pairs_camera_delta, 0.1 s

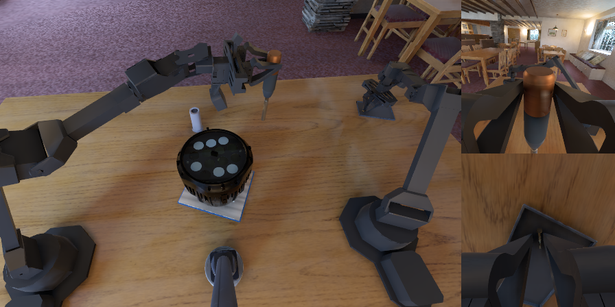R 602 -196 938, 1 58 81, -31 -77 56, 13. L 95 -197 463, 98 -9 16, 16 80 -58, 30. Head -6 54. Camera 659, 0 -59 -81

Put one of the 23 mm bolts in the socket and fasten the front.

R: position x=+0 y=+1 z=+1 rotation rx=+0.0 ry=-0.1 rz=-0.1 grip=+1 | L: rotation rx=+0.1 ry=+0.1 rz=+0.0 grip=-5
